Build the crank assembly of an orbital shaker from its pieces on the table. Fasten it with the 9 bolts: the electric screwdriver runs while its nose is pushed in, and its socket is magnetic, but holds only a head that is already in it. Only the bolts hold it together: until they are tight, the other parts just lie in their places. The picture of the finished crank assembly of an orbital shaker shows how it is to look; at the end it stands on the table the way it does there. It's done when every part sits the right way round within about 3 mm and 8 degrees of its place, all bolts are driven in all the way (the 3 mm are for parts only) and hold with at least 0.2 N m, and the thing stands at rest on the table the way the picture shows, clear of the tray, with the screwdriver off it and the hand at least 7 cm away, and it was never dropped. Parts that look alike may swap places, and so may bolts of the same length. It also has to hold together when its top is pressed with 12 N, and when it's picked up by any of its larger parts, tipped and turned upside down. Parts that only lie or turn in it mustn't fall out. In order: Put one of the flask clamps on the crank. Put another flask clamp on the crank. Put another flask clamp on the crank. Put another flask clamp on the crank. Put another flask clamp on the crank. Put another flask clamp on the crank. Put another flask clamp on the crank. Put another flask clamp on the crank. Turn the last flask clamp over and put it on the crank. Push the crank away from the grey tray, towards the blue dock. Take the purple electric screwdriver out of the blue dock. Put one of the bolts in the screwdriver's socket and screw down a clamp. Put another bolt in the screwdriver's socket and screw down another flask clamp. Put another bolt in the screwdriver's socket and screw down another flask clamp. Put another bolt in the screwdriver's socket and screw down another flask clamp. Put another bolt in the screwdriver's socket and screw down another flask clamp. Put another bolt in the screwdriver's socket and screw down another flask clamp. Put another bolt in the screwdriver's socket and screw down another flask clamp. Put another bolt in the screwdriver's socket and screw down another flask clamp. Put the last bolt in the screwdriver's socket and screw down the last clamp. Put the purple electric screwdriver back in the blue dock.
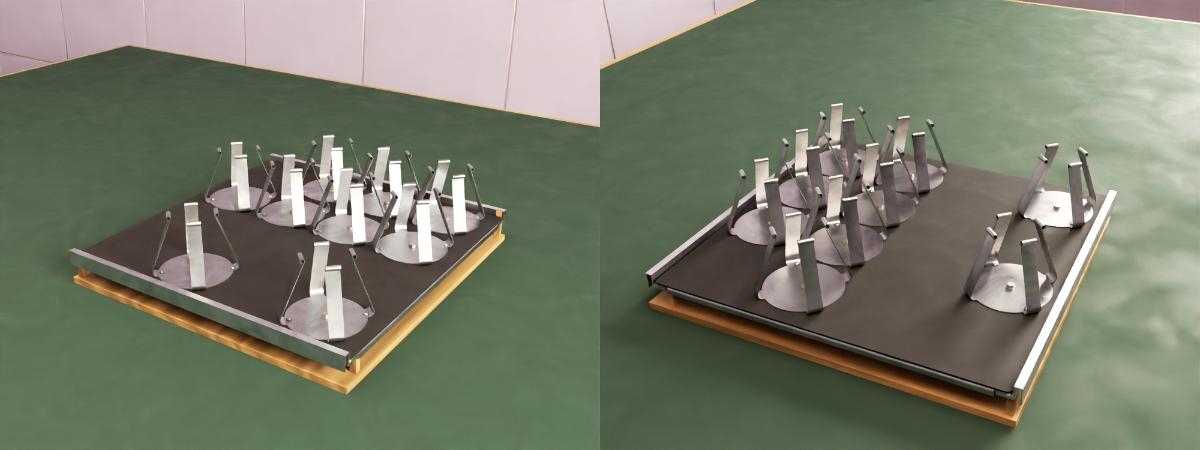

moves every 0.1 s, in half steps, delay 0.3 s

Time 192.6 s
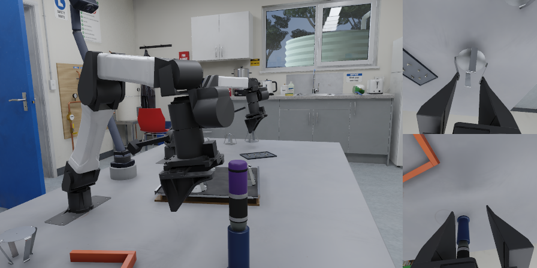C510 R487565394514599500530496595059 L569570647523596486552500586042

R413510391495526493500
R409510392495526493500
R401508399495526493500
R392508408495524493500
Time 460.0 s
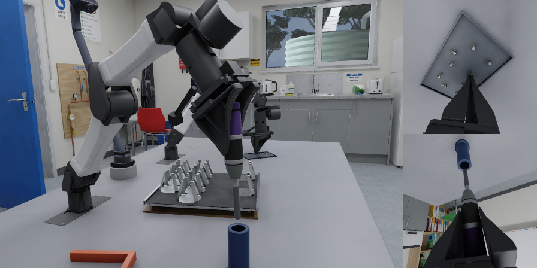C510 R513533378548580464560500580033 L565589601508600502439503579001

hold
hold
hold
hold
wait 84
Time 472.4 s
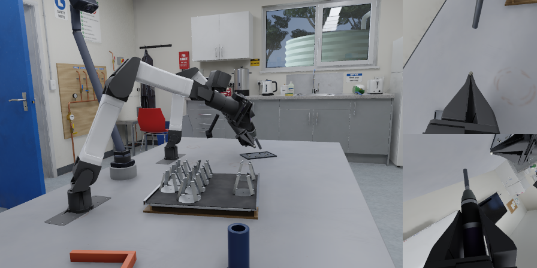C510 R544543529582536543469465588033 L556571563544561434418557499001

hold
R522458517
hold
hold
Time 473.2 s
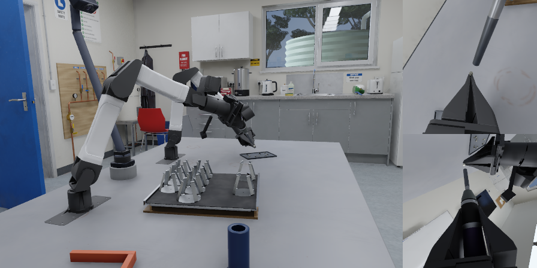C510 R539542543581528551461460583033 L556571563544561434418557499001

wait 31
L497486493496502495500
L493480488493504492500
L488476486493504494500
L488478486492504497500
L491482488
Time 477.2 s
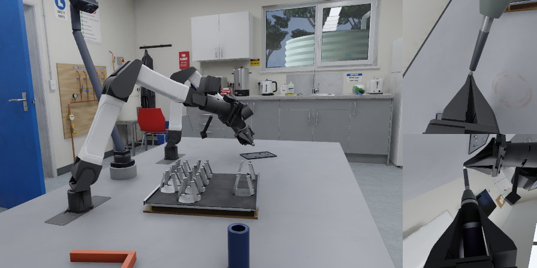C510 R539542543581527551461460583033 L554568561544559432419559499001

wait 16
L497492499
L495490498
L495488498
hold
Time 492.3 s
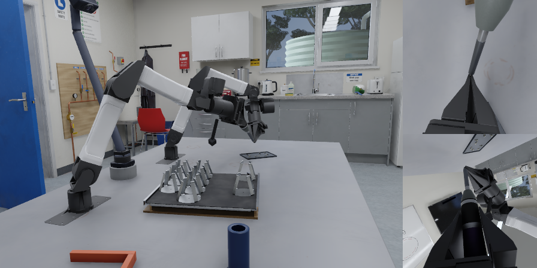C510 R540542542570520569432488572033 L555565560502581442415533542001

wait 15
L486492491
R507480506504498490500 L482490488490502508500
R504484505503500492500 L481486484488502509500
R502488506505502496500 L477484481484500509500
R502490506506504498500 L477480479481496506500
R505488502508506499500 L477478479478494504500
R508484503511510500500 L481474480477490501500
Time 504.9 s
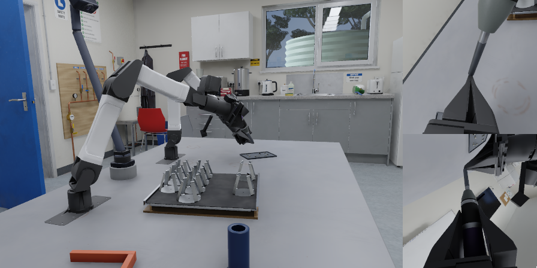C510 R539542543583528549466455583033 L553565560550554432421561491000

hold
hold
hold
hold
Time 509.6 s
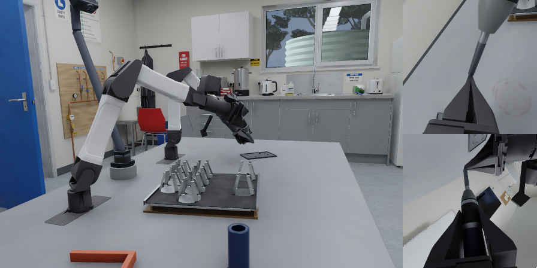C510 R540542543583528548467455583033 L554565560551553432422562490000

hold
hold
hold
hold
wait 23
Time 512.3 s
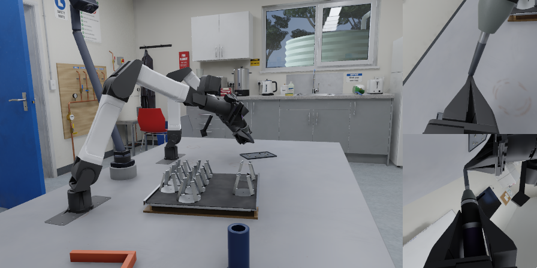C510 R540542543583528548467455583033 L554565560551553432422562490000

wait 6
L493494494497504499516
hold
hold
hold
hold
L497496497
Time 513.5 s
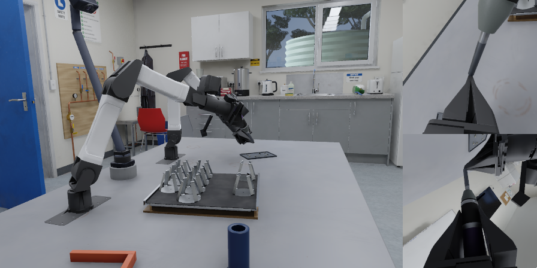C510 R540542543583528548467455583033 L554565559551553432422562490000

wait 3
R510464504
R510462504
R504460500508500488500
R498456494506500489500
R491444484 L497500499498502501500
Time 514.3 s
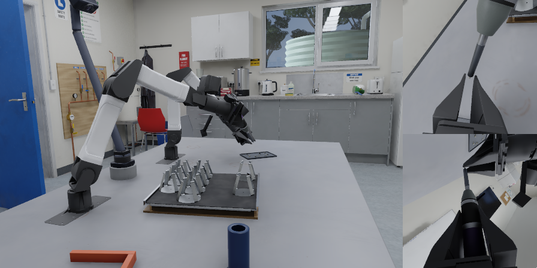C510 R540542543583528548467455583033 L553565559550552431422562490016

R486432471503500490500 L499502498
R478430446496502495500 L503506503
R471438421487504501500 L510508509499502498500
R461454402478506509500 L516510517
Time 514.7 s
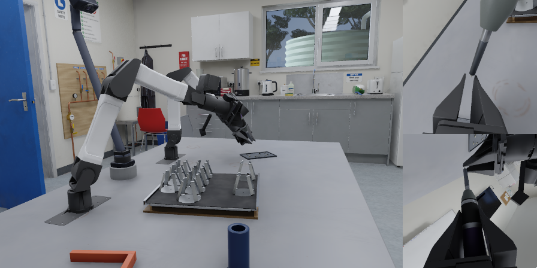C510 R539540541583528548467455583033 L553565559550552431422562490016

R449470389470506516500 L518510523
R435486382466506522500 L515492520502502495500
R422498376463506526500 L507468512
R411502374464504528500 L501440502501502497500
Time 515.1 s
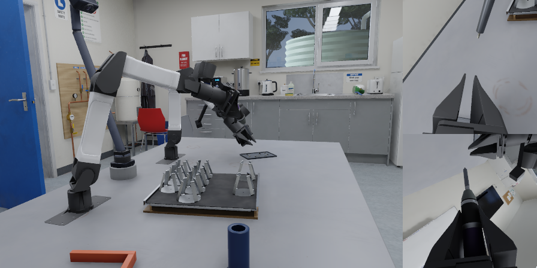C510 R535531530584531544470460586033 L555566561550553431421561490016

R401506378466504529500 L497420497501502502494
R394510381466502529500 L499418498507504501500
R387512386467502530500 L508428503517510500500
R381512391469502530500 L524468512538524493500
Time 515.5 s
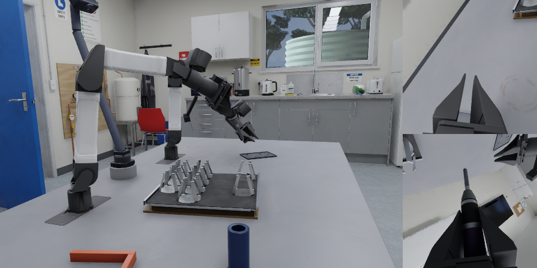C510 R525529512581547534478471593033 L558561563552552432424564490015

R378512394471500529500 L542512520562538484500
R379508402473500528500 L552556533584556477500
R384504411474500528500 L552582544599572473500
R393500422478500526500 L545598559605588473500
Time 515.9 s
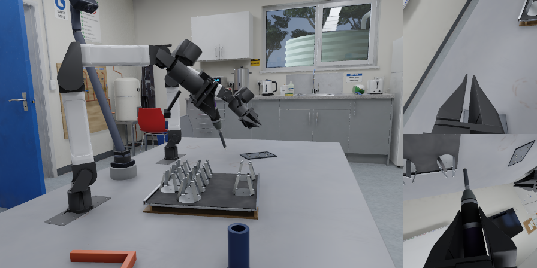C510 R509530495574562525483481597033 L563548564553553433428570499010

R403502431479500523500 L535606572608598474500
R413500438482500520500 L519610585607608481500
R421502448483498516500 L508608594602616487500
R432502454484498513500 L500600601597622494500
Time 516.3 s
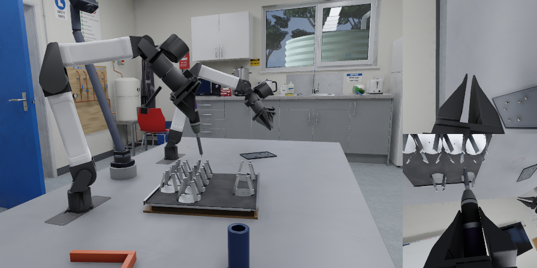C510 R493530483566574517486490598033 L576554568546570445447571547010

R442502463487498512500 L493592606591628500500
R457502472488500509500 L482586606584630510500
R468500480491500506500 L475580605576630517500
R481498486 L468570593565614521500
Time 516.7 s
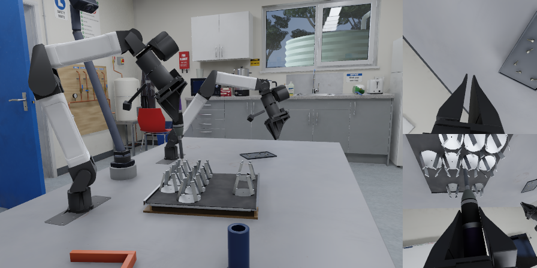C510 R481530475559580512486495599033 L584568578533587463489542590010

R492498490 L466556576549594521500
L471536552535566516500
L484520535520542507500
L495510519
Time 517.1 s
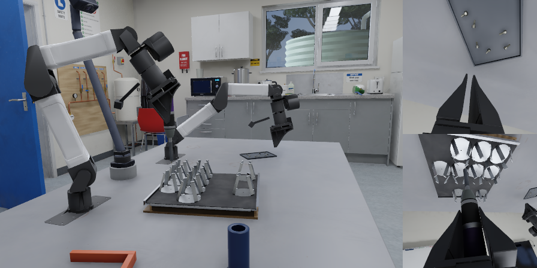C510 R476531473555583509486498599033 L585579590516597483540510591010

hold
hold
hold
hold
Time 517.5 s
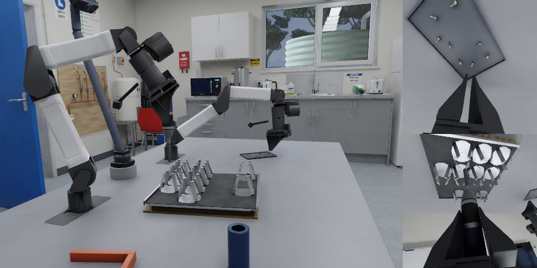C510 R475531473554584509486498599033 L582584595506599490558504581010

hold
hold
hold
hold
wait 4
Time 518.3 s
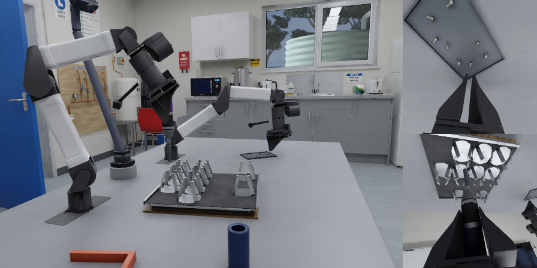C510 R475531473554584509486498599033 L582584596507599491559503580010

hold
hold
hold
hold
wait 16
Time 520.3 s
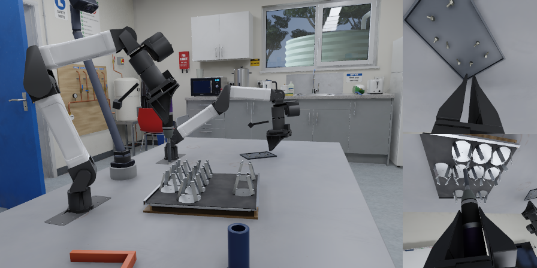C510 R475531473554584509486498599033 L582584596507599491559503580010

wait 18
R508498499
R509504501501498493500
R513518501
R520528503503498490500
R525538507504498488500
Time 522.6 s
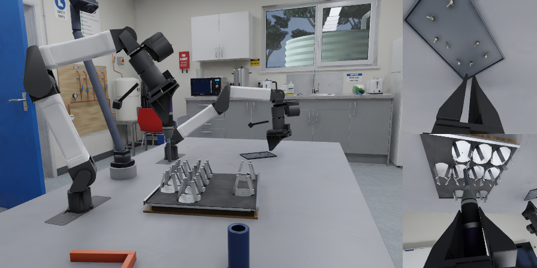C510 R475531473554584509486498599033 L582584596507599491559503580010

R525544509506500487500
R526542511
R526536511
R528524510
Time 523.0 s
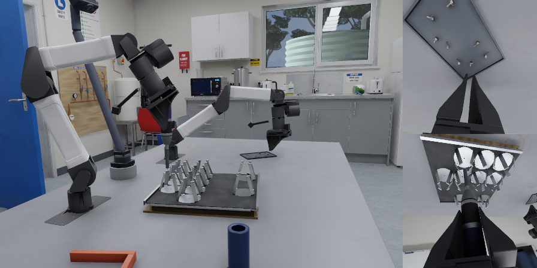C510 R474537472552585508486499599033 L582584596507599491559503580010

R528512510
R525502509
R523494510
hold
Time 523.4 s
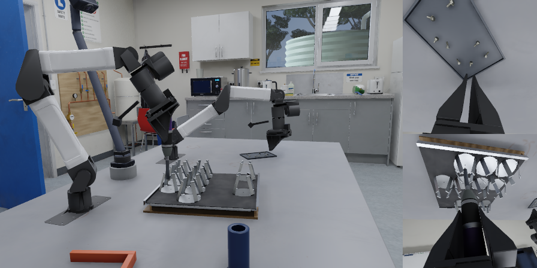C510 R474545472552585508486499599033 L582584596507599491559503580010

hold
hold
hold
hold
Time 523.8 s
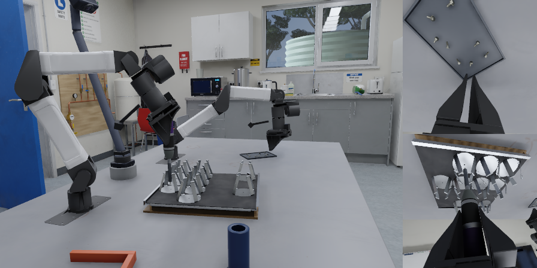C510 R475547472554584509486498599033 L582584596507599491559503580010

hold
hold
hold
hold
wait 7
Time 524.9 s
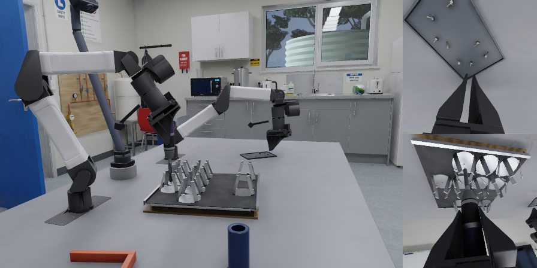C510 R475547473554584509486498599033 L582583596507599491559503580010

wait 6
R516496507
R516502507
R516508507
R516508507
R516504507
hold
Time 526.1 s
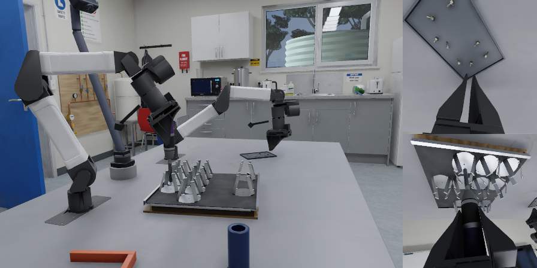C510 R475547473554584509486498599033 L582583596507599491559503580010

hold
hold
hold
hold
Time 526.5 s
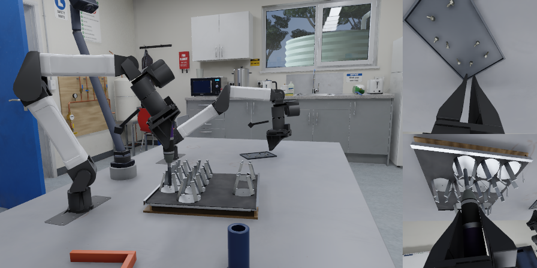C510 R475550472554584509486498599033 L582583596507599491559503580010

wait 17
R515492505
R515494505
R515498505
R516502507
R516502507
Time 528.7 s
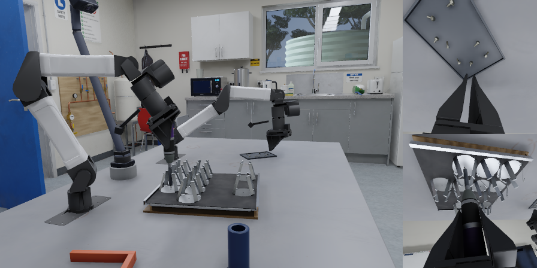C510 R475550472554584509486498599033 L582583596507599491559503580010

R517500506
hold
hold
hold
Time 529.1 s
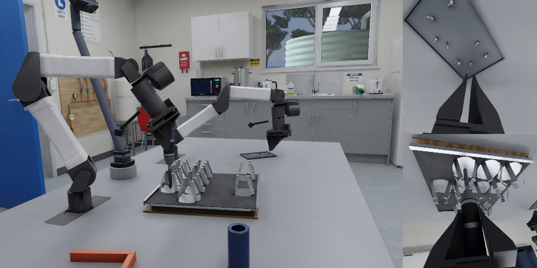C510 R475552472554584509486498599033 L582583596507599491559503580010

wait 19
R508498503502500495500
R497504499500500500500
R488510496498500505500
R477514492494500511500
R470518489491500516500
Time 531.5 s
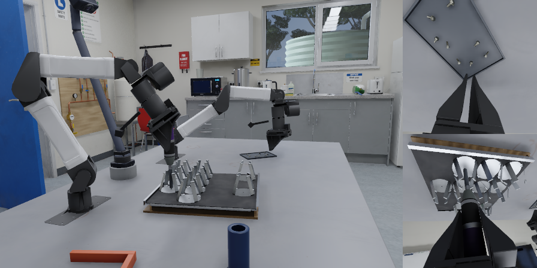C510 R475552472555583509487498599033 L582583596507599491559503580010

R461522483491500521500
R458522482489500522500
R458520482491500521500
R474514489494500513500
R495504498499500503500
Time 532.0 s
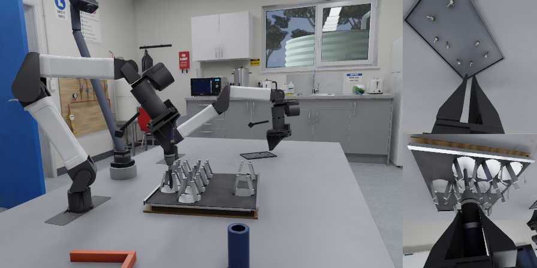C510 R475552472554584509486499599033 L582583596507599491559503580010

R508496503503500497500
R516492509505500491500
R518490508
hold
R518492508
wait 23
R516492507
R510496504502500495500
R503502503502500499500
R496506500501500504500
R488512498500500506500
R484516498499500509500
R481518497498498512500
R480518497
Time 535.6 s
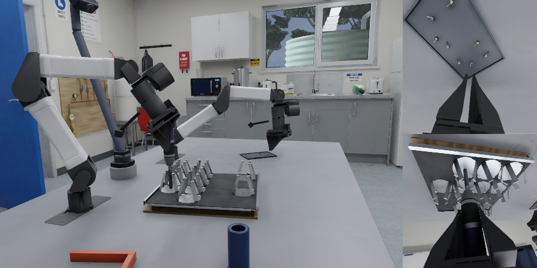C510 R475552472554584509487498599033 L582583596507599491559503580010

R480518497
hold
R479516496
hold
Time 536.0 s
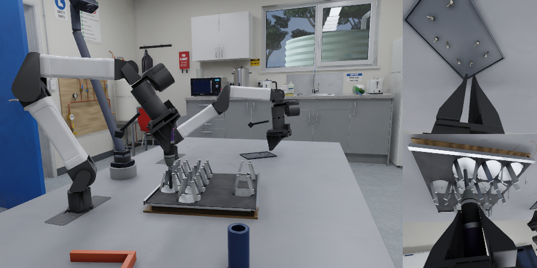C510 R475553472554584509487498599033 L582583596507599491559503580010

R480516497
hold
R480514497
hold
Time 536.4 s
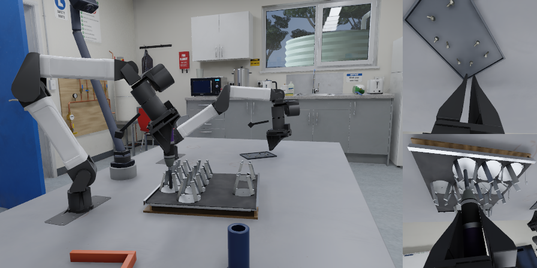C510 R475553472554584509486498599033 L582583596507599491559503580010

hold
hold
hold
hold
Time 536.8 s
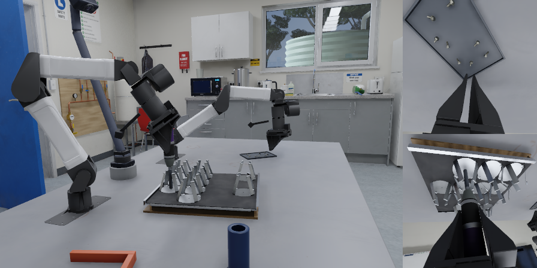C510 R475553472554584509486498599033 L582583596507599491559503580010

hold
R479514496
hold
hold
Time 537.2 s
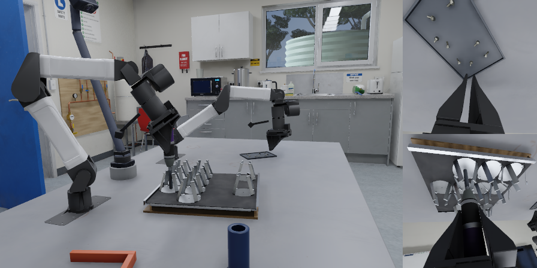C510 R475553472554584509486498599033 L582583596507599491559503580010

hold
hold
R479516496
hold
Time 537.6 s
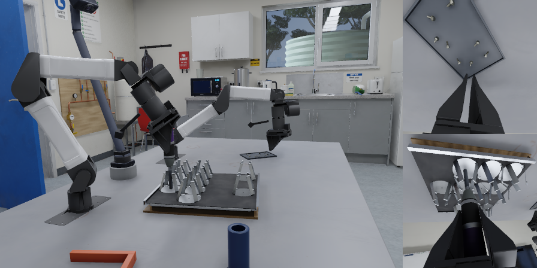C510 R475553472554584509486498599033 L582583596507599491559503580010

hold
hold
hold
hold
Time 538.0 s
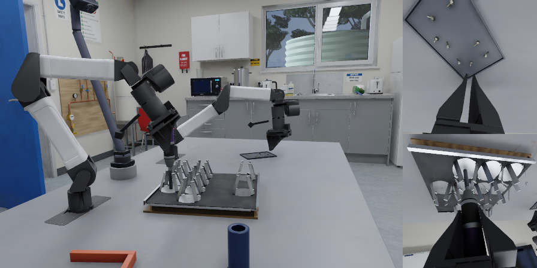C510 R475554472554584509487498599033 L582583596507599491559503580010

R480514497
hold
R478516498
hold
